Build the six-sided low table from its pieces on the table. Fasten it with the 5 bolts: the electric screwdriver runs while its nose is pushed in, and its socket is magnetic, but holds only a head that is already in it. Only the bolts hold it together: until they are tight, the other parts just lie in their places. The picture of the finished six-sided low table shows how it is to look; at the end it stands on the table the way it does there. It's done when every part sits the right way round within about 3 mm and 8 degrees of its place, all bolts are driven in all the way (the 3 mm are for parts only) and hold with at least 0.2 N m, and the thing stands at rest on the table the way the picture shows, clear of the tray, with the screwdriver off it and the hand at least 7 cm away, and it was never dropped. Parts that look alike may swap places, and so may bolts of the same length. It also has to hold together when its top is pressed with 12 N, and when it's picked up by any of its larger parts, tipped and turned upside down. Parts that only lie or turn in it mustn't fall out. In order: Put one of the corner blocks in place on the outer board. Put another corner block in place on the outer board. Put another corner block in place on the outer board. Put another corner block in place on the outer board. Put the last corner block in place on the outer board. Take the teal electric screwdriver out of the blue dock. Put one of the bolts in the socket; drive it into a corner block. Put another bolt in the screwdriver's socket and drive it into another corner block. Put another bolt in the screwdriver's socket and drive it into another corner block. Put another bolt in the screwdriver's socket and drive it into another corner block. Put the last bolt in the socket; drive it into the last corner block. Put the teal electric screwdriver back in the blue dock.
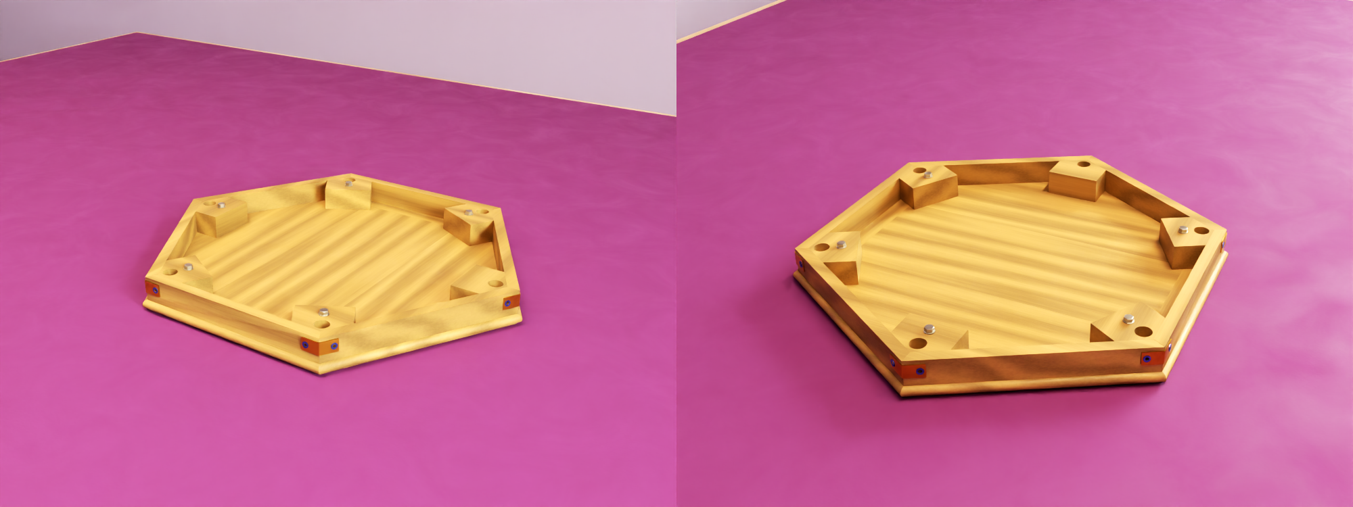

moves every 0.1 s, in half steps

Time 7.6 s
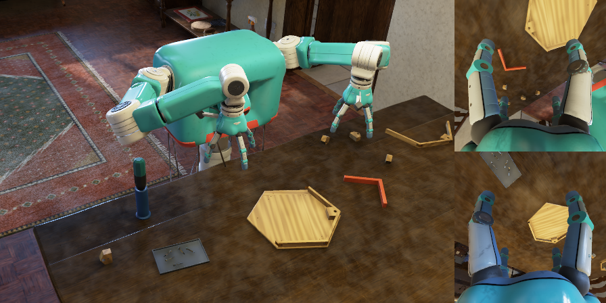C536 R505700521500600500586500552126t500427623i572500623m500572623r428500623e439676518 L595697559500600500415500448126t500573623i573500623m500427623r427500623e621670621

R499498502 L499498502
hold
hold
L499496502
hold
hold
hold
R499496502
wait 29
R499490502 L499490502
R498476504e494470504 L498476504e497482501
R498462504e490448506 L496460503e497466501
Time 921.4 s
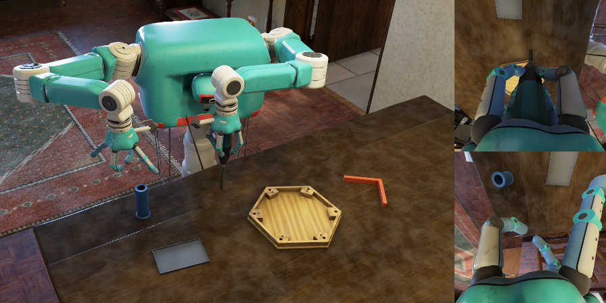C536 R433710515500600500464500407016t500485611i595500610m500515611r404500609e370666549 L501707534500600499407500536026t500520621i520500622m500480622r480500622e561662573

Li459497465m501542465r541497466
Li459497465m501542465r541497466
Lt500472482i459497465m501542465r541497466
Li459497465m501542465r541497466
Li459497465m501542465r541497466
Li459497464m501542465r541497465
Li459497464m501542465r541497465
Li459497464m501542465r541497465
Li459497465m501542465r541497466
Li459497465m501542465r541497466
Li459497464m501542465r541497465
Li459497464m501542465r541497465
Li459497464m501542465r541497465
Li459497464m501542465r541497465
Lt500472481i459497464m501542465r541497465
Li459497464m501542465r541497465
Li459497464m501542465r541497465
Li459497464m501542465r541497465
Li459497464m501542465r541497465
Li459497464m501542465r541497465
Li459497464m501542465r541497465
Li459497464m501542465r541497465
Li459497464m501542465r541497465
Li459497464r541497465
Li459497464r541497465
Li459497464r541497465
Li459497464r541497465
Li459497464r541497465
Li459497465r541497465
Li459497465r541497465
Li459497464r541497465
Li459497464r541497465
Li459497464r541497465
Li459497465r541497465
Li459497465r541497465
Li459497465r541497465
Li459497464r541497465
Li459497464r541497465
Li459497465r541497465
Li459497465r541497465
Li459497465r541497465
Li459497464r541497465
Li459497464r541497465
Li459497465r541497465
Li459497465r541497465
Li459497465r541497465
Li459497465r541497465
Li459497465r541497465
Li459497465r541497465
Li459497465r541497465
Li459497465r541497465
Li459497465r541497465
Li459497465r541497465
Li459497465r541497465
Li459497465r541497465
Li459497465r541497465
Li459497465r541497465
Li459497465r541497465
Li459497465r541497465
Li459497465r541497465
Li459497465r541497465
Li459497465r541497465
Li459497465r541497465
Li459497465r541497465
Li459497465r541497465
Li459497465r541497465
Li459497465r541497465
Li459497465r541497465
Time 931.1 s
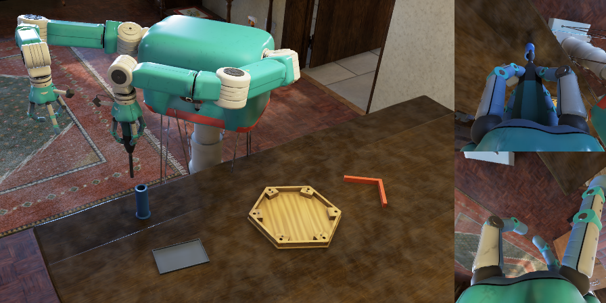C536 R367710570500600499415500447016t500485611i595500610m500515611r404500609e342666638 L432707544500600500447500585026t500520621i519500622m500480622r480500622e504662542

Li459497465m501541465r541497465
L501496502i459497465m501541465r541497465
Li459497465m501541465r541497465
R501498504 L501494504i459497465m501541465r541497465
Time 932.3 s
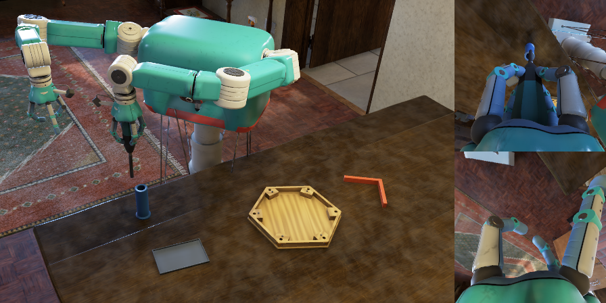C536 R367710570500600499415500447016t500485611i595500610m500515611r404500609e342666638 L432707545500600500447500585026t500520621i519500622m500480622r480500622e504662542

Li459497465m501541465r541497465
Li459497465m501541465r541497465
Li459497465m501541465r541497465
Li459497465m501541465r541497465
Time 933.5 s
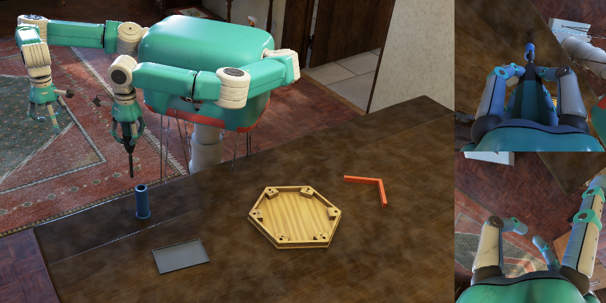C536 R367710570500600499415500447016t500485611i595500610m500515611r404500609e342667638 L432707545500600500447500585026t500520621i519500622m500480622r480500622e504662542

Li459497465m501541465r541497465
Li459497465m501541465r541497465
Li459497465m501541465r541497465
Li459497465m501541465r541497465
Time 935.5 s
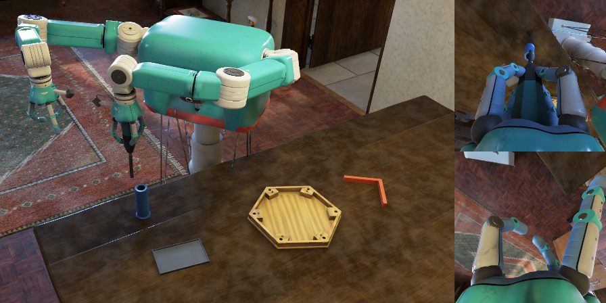C536 R367710570500600499415500447016t500485611i595500610m500515611r404500609e342667638 L432707545500600500447500585026t500520621i519500622m500480622r480500622e504662542

Li459497465m501541465r541497465
Li459497465m501541465r541497465
Li459497465m501541465r541497465
Li459497465m501541465r541497465
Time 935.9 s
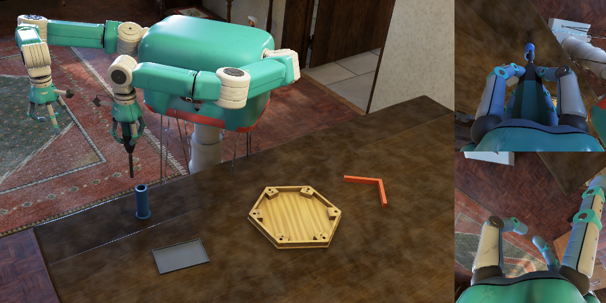C536 R367710570500600499415500447016t500485611i595500610m500515611r404500609e342667638 L432707545500600500447500585026t500520621i519500622m500480622r480500622e504662542

Li459497465m501541465r541497465
Li459497465m501541465r541497465
Li459497465m501541465r541497465
Li459497465m501541465r541497465
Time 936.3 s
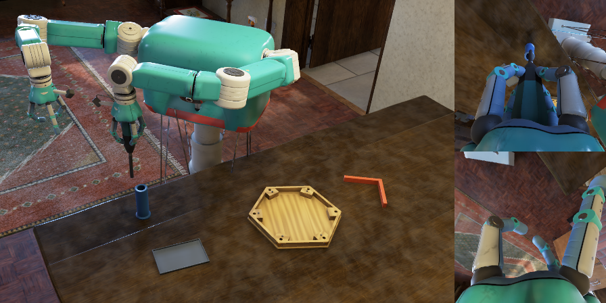C536 R367710570500600499415500447016t500485611i595500610m500515611r404500609e342667638 L432707545500600500447500585026t500520621i519500622m500480622r480500622e504662542

Li459497465m501541465r541497465
Li459497465m501541465r541497465
Li459497465m501541465r541497465
Li459497465m501541465r541497465
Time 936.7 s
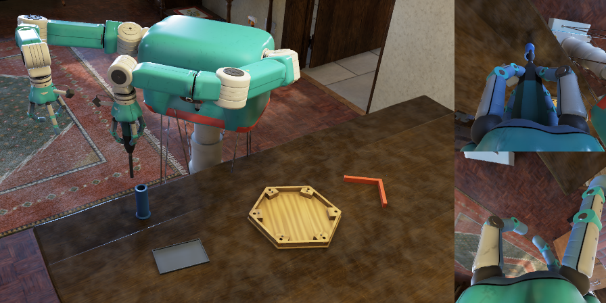C536 R367710570500600499415500447016t500485611i595500610m500515611r404500609e342667638 L432707545500600500447500585026t500520621i519500622m500480622r480500622e504662542

Li459497465m501541465r541497465
Li459497465m501541465r541497465
Li459497465m501541465r541497465
Li459497465m501541465r541497465
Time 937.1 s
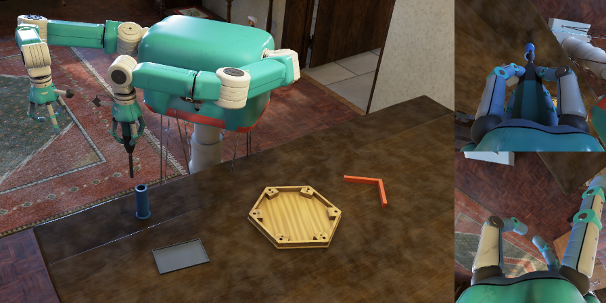C536 R367710570500600499415500447016t500485611i595500610m500515611r404500609e342667638 L432707545500600500447500585026t500520621i519500622m500480622r480500622e504662542

Li459497465m501541465r541497465
Li459497465m501541465r541497465
Li459497465m501541465r541497465
Li459497465m501541465r541497465
Li459497465m501541465r541497465
Li459497465m501541465r541497465
Li459497465m501541465r541497465
Li459497465m501541465r541497465
Li459497465m501541465r541497465
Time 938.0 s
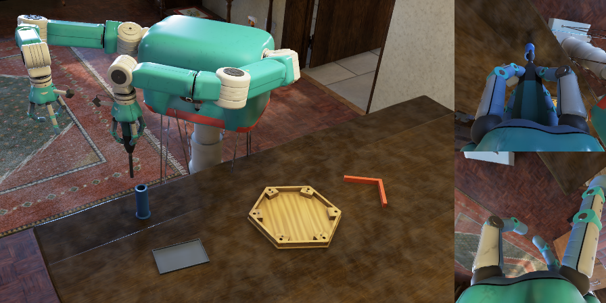C536 R367710570500600499415500447016t500485611i595500610m500515611r404500609e342667638 L432707545500600500447500585026t500520621i519500622m500480622r480500622e504662542

Li459497465m501541465r541497465
Li459497465m501541465r541497465
Li459497465m501541465r541497465
Li459497465m501541465r541497465
Li459497465m501541465r541497465
Li459497465m501541465r541497465
Li459497465m501541465r541497465
Li459497465m501541465r541497465
Li459497465m501541465r541497465
Li459497465m501541465r541497465
Li459497465m501541465r541497465
Li459497465m501541465r541497465
Li459497465m501541465r541497465
Li459497465m501541465r541497465
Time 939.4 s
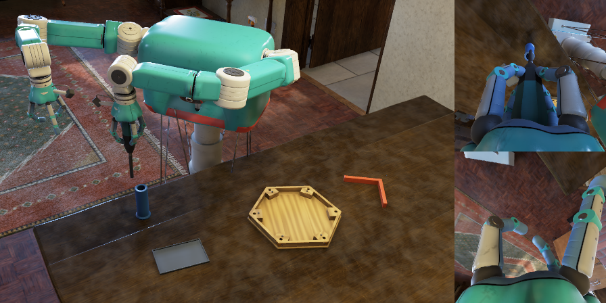C536 R367710570500600499415500447016t500485611i595500610m500515611r404500609e342667638 L432707545500600500447500585026t500520621i519500622m500480622r480500622e504662542

Li459497465m501541465r541497465
Li459497465m501541465r541497465
Li459497465m501541465r541497465
Li459497465m501541465r541497465
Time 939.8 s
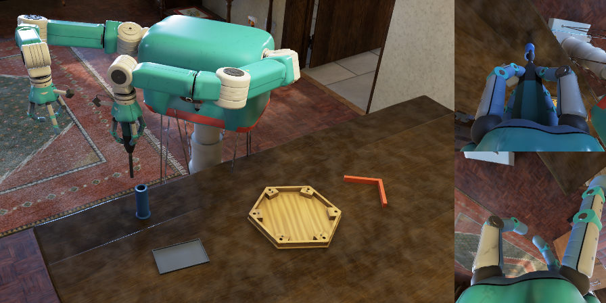C536 R367710570500600499415500447016t500485611i595500610m500515611r404500609e342667638 L432707545500600500447500585026t500520621i519500622m500480622r480500622e504662542

Li459497465m501541465r541497465
Li459497465m501541465r541497465
Li459497465m501541465r541497465
Li459497465m501541465r541497465
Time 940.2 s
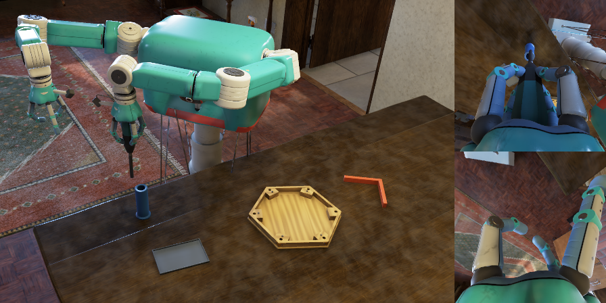C536 R367710570500600499415500447016t500485611i595500610m500515611r404500609e342667638 L432707545500600500447500585026t500520621i519500622m500480622r480500622e504662542

Li459497465m501541465r541497465
Li459497465m501541465r541497465
Li459497465m501541465r541497465
Li459497465m501541465r541497465
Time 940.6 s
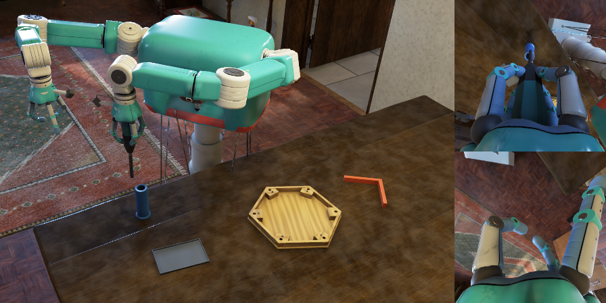C536 R367710570500600499415500447016t500485611i595500610m500515611r404500609e342667638 L432707545500600500447500585026t500520621i519500622m500480622r480500622e504662542

Li459497465m501541465r541497465
Li459497465m501541465r541497465
Li459497465m501541465r541497465
Li459497465m501541465r541497465
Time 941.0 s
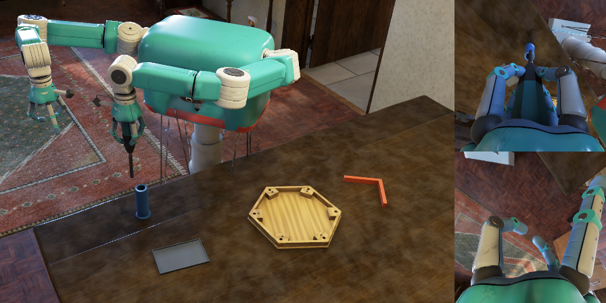C536 R367710570500600499415500447016t500485611i595500610m500515611r404500609e342667638 L432707545500600500447500585026t500520621i519500622m500480622r480500622e504662542

Li459497465m501541465r541497465
Li459497465m501541465r541497465
Li459497465m501541465r541497465
Li459497465m501541466r541497465
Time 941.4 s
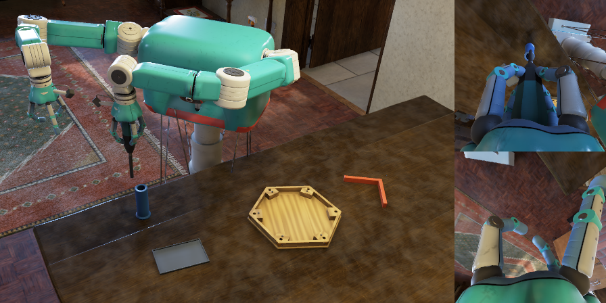C536 R367710570500600499415500447016t500485611i595500610m500515611r404500609e342667638 L432707545500600500447500585026t500520621i519500622m500480622r480500622e504662542

Li459497465m501541466r541497465
Li459497465m501541465r541497465
Li459497465m501541465r541497465
Li459497465m501541465r541497465
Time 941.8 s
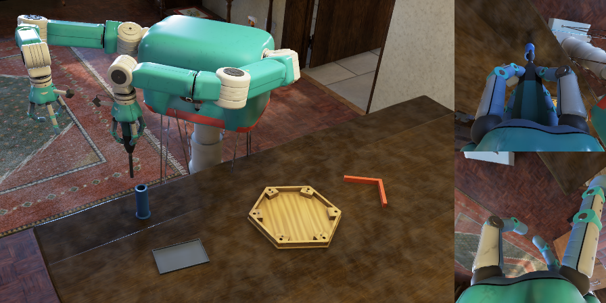C536 R367710570500600499415500447016t500485611i595500610m500515611r404500609e342667638 L432707545500600500447500585026t500520621i519500622m500480622r480500622e504662542

Li459497465m501541466r541497465
Li459497465m501541466r541497465
Li459497465m501541465r541497465
Li459497465m501541465r541497465
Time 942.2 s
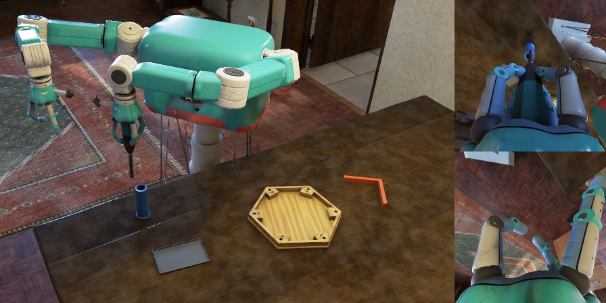C536 R367710570500600499415500447016t500485611i595500610m500515611r404500609e342667638 L432707545500600500447500585026t500520621i519500622m500480622r480500622e504662542

Li459497465m501541465r541497465
Li459497465m501541466r541497465
Li459497465m501541466r541497465
Li459497465m501541465r541497465
